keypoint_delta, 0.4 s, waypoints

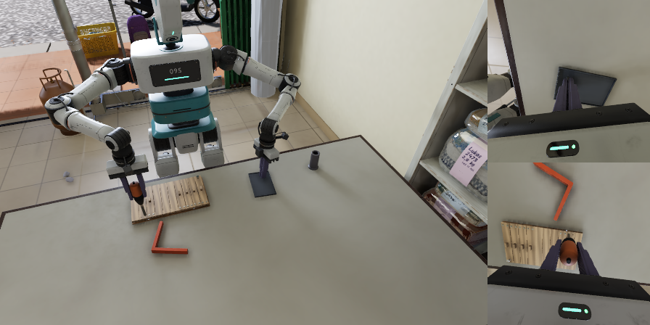R -409 854 793, 0 100 0, -96 0 -29, 37. L 71 984 1029, -8 100 -4, 51 0 -86, 2. Base. Camera 1761, -1 66 75, 100 2 0

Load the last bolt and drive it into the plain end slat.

R500505500491501498510501503 L496472498495501501500501494
